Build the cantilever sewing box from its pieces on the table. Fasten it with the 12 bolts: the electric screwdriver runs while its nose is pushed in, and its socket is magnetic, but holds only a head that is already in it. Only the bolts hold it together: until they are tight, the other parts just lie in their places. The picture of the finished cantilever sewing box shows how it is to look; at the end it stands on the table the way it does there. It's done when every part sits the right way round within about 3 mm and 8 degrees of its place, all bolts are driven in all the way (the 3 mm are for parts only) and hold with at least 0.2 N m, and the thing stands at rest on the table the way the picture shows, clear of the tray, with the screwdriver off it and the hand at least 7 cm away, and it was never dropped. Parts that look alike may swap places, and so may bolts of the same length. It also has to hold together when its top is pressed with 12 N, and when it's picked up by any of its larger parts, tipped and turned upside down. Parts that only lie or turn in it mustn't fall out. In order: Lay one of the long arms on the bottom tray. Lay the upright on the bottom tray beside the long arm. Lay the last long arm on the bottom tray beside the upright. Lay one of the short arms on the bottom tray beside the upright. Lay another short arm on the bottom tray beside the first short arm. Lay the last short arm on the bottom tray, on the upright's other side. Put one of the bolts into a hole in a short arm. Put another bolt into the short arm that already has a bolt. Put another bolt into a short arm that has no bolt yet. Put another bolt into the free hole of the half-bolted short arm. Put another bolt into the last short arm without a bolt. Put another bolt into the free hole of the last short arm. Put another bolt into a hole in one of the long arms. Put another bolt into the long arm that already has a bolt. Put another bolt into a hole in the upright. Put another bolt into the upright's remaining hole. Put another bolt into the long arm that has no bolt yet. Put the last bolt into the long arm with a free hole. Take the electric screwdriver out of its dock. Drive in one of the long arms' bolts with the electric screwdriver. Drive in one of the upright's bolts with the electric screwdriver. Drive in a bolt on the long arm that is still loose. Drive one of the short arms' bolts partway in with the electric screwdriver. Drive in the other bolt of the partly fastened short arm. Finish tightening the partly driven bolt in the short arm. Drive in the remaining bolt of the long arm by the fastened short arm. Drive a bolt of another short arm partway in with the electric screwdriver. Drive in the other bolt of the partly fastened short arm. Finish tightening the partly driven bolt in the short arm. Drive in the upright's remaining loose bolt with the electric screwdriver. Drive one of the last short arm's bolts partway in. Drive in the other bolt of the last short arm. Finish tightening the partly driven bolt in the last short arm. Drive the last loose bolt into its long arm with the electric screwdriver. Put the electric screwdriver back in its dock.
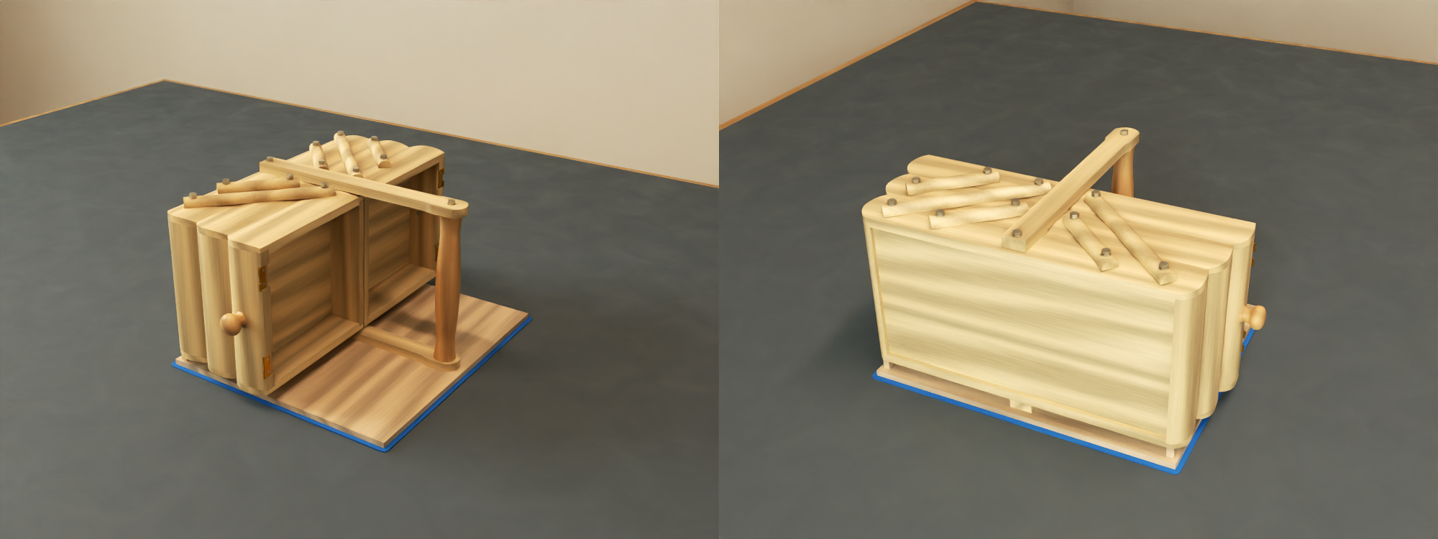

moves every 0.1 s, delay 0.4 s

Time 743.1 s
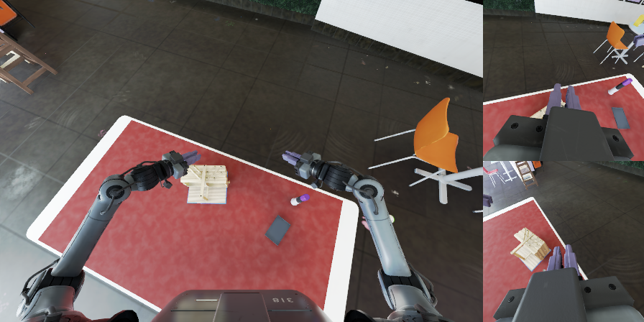C569 R546657322440553561570498571010e612636212 L454655322559552561572500430013e380628212 E500569

R500500500
hold
hold
hold
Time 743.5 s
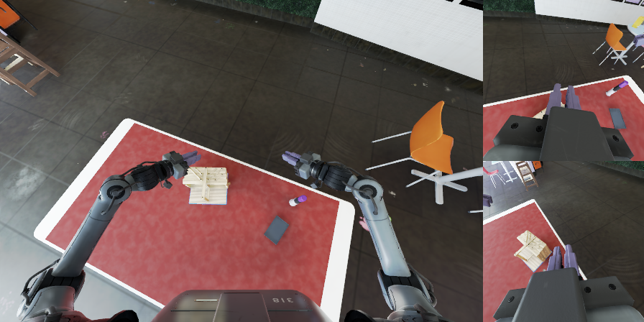C569 R543660321441553561571498571010e609637211 L452659322560552561571500430013e377629213 E500569

L500500500
hold
B499498493
B498494477
B497489460
B496485446
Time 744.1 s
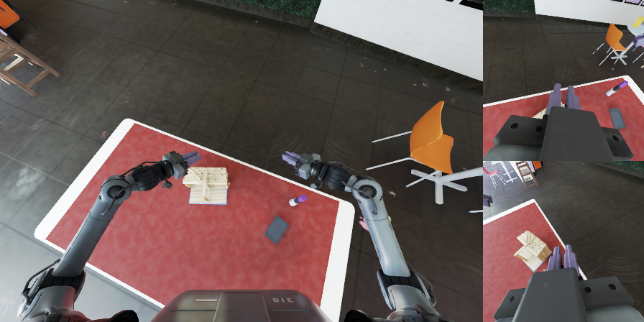C569 R539659317441553561571498570010e604636207 L447658318560552561571500430013e373628209 E500569

B495484439
B495484439
B495485445
B496488457
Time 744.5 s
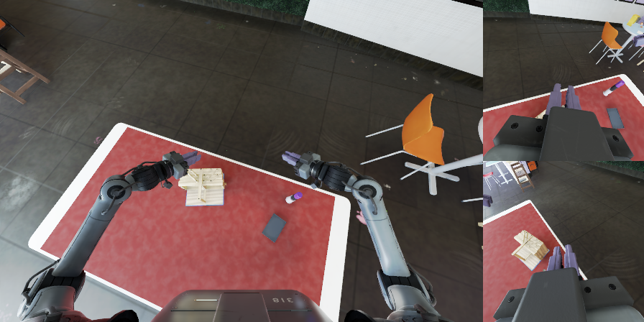C569 R551661315442553562572498569010e614638203 L459660318561552560570500428013e383630210 E500569

B498493473
hold
hold
hold
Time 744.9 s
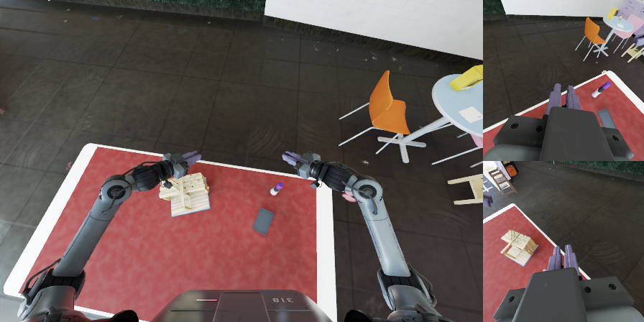C569 R547661314442553562572498569010e610638203 L456660317561552560570500429013e379630209 E500569

hold
hold
hold
hold
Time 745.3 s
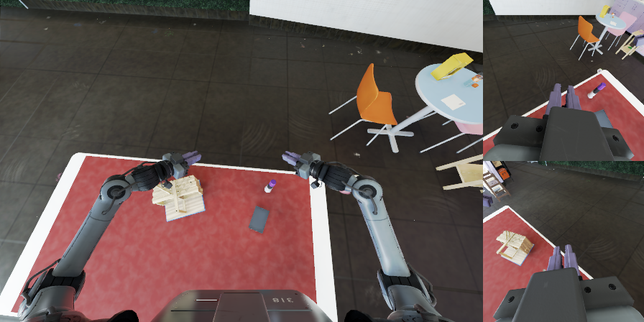C568 R547659319441553561571498571010e612636209 L455658320560552561571500430013e381628210 E500569

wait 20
R500502500500501499540
R501508499502503496540
R501518498503506491540
R502530497504510484540
R503540496502512479540
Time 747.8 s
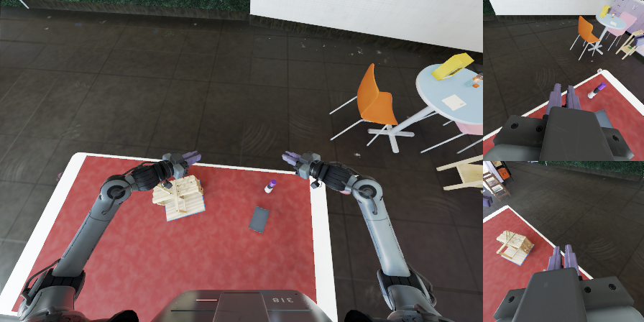C568 R547659319441553561571498570010e612636209 L456658320560552561571500430013e381628211 E500569

R503548493497511476534
R504551492491508475500
R504552489484505475500
R504552488478501478500
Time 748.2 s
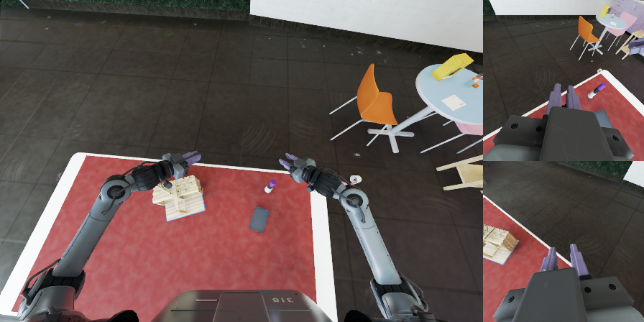C568 R548669318458559569577482562035e608639203 L456658320560552561571500430013e381628211 E500569

R503552487474496482500e464516528
R501549487471492486500
R499545488469489491500
R498539490471489495500
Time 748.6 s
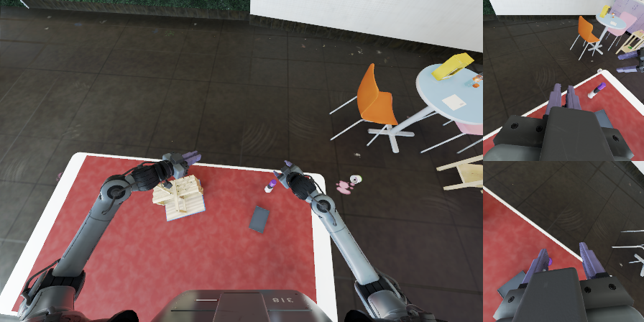C568 R550691314490580559572465560062e600643202 L456658320560552561571500430013e381628211 E500569

R497534492478490499500
R498526494485493500500
R500516497493497500500
R499508500498499500500
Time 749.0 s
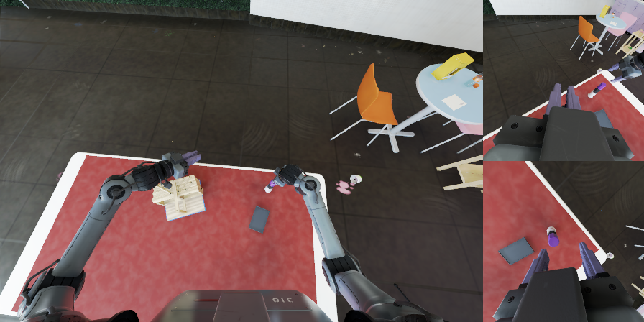C569 R550711309501598520557483580062e579650216 L454658320560552561571500430013e380628211 E500569

hold
hold
R500500500
hold
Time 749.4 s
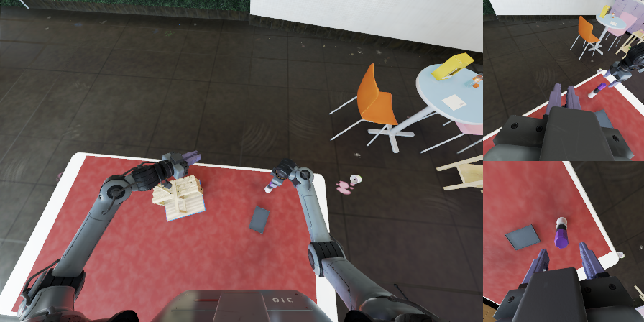C569 R549721307500600502550498587062e568649226 L454658320560552561571500430013e380628210 E500569

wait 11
R500500500500500500492
R499507500
R498518499500501500500
R497528499
R496534499
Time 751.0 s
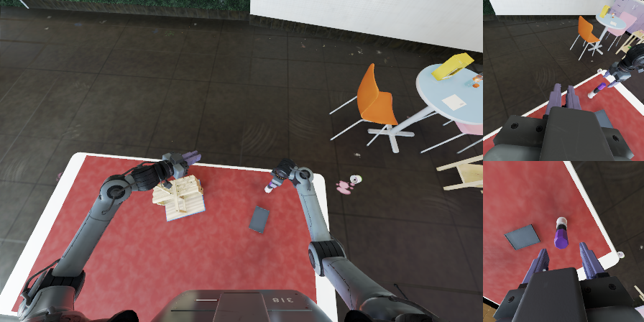C569 R549721307501600501550498587062e569649227 L454658320560552561571500430013e380628211 E500569

R497535500500500500492
R499534500
R500527500
R501520500
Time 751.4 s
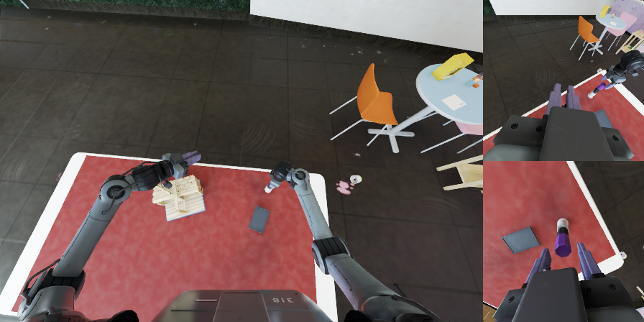C569 R548731307501600501550499586054e572649229 L454658320560552561571500430013e380628211 E500569

R501511500
R500504501
hold
hold
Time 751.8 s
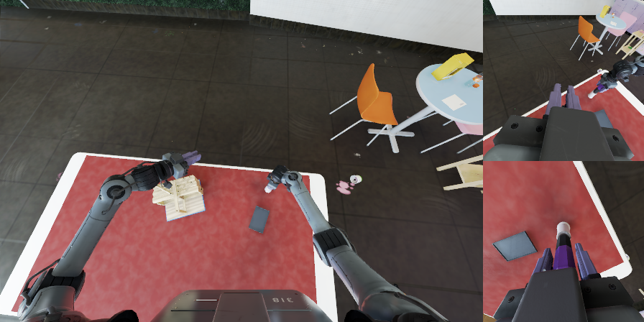C569 R547744307501600501550499586046e573647235 L454658320560552561571500430013e380628211 E500569

hold
hold
hold
hold
R500500500500500500460
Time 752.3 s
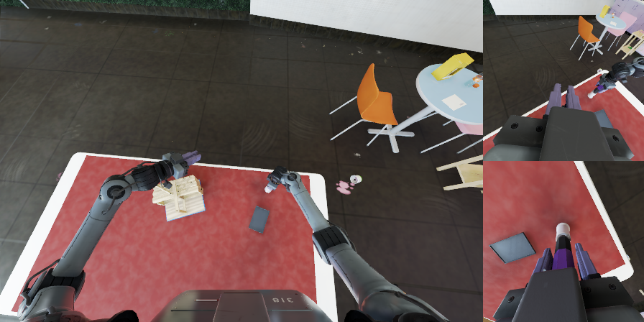C569 R547746307501600501550499586046e573646237 L454658320560552561571500430013e380628211 E500569

R500500500500500500460
R500500500500500500460
hold
R500500500500500500460
R500500500500500500490
R500500500500500500490
R500500500500500500490
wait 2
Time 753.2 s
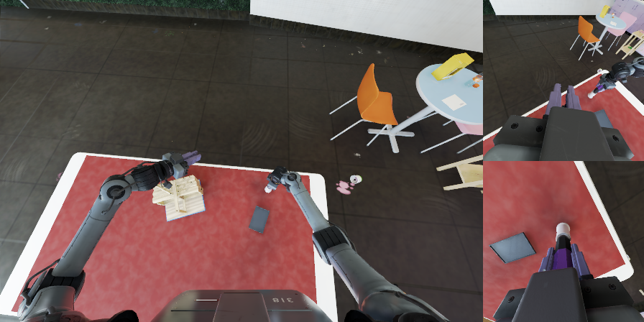C569 R547746307501600501550499586032e573646237 L454658320560552561571500430013e380628211 E500569

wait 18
Re494502493
Re489505489
Re487505488
Re486504489
Re486503491
R500494500
R500487500501499500500
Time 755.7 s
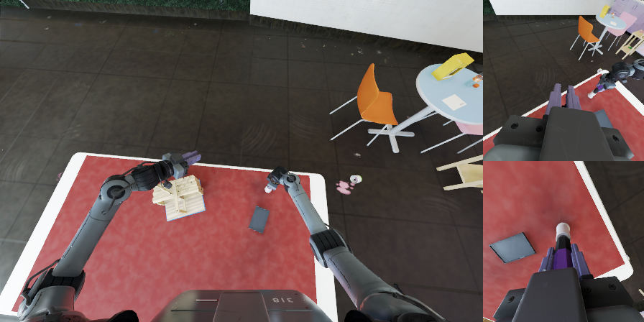C569 R547746307501600501550498586032e570647234 L454658320560552561571500430013e380628211 E500569

R500475502501497499500
R499466503501495498500
R499459504502494497500
R499455501503493497500
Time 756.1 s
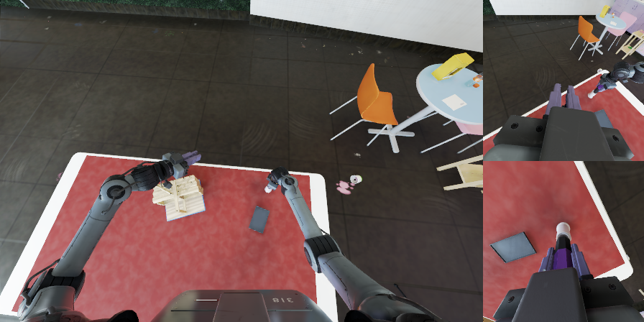C569 R547744307501600501550498586031e566649230 L454658320560552561571500430013e380628211 E500569

R494456498502492497500
R487460496502493497500
R480463493500494498500
R475465490499494500500
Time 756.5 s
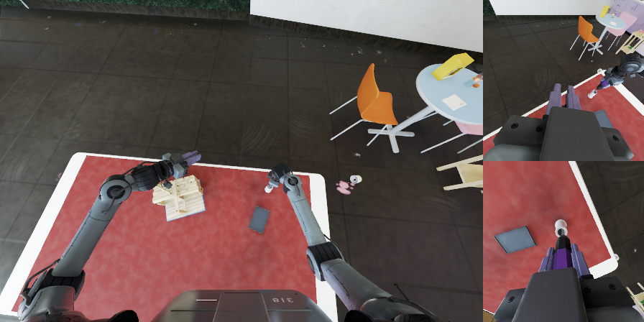C569 R547729308504600504543494590031e568650225 L454658320560552561571500430013e380628211 E500569

R469466488498494502500
R466467487498495502500
R468469489498496503500
R473472490497496504500
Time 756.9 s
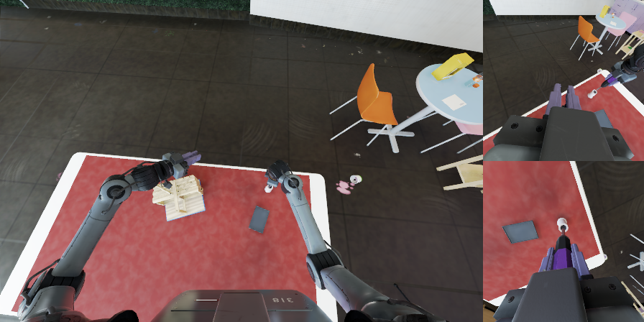C569 R541712305507600506533492594031e567651219 L454658320560552561571500430013e380628211 E500569

R481480492497497503500
R489488495
R496494498499499501500
R498497500
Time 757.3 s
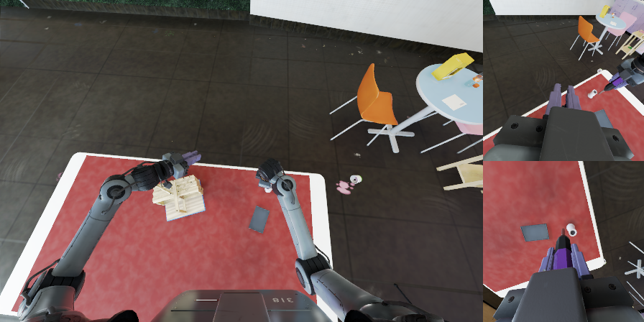C569 R528698300503600504527496596031e558651216 L454658320560552561571500430013e380628211 E500569

hold
hold
hold
hold
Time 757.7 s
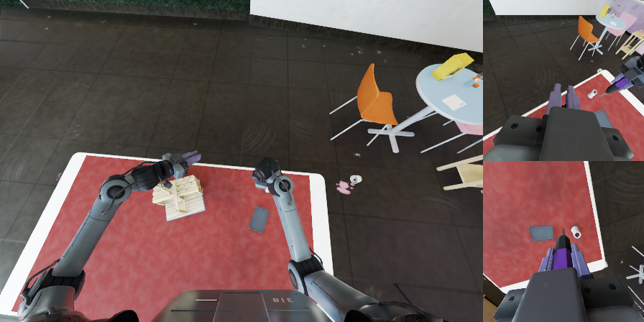C569 R524693298500600501524499597031e552651215 L454658320560552561571500430013e380628211 E500569

B500501502
B502506512
B504515527
B506523543
B507530556
B507534564
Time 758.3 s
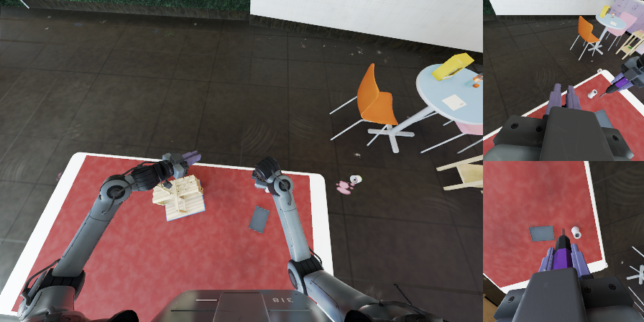C569 R523694298500600501524499597031e551651215 L454658320560552561572500430013e380628210 E500569

B507535566
B507534563
B507529555
B506523543
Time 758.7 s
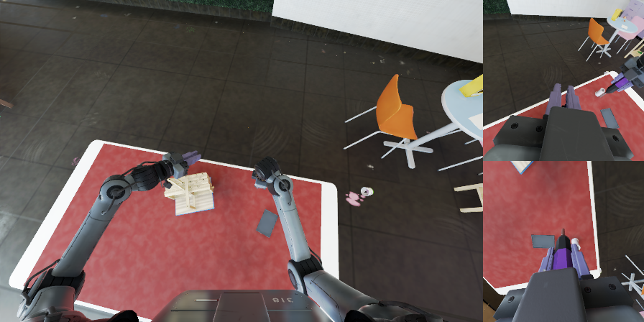C568 R519693298500600501523499597031e548650216 L449657320559552562573500431013e376627209 E500569

B504515528
B501506513
B502504511
B507509523
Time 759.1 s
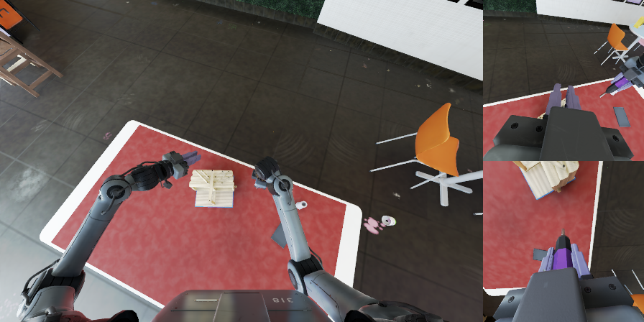C569 R520693296500600501522499598031e550650214 L450657316558552562573500432013e379627205 E500569

B512517540
B516524554
B518528563
B519529566
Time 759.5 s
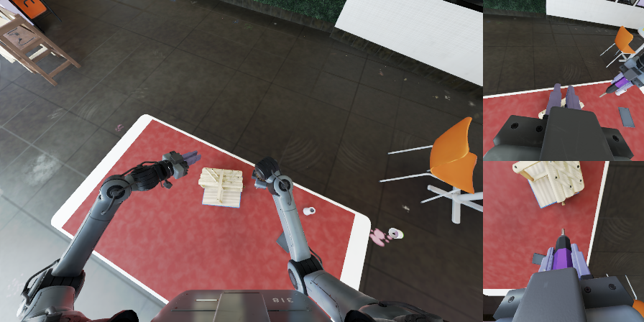C568 R521694297500600501524499597031e548651215 L452658319560552561571500430013e377628210 E500569

B518528565
B517526559
B514521548
B509514533
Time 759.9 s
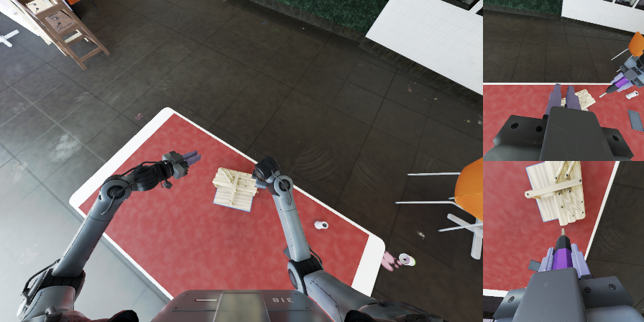C569 R519692298500600501522499597031e549649216 L450656319558552562573500431013e377626208 E500569

B504507516
hold
hold
hold
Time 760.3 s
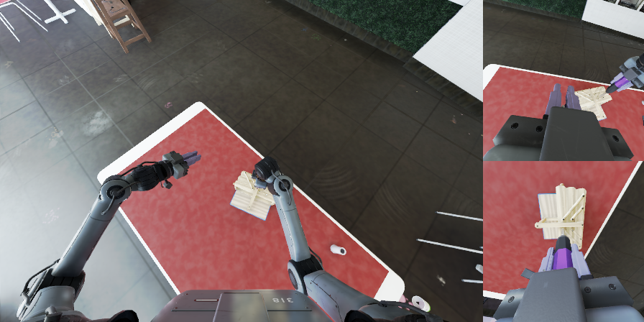C569 R524690298500600501522499598031e555647216 L454654319558552563573500432013e383624207 E500569

hold
hold
hold
hold
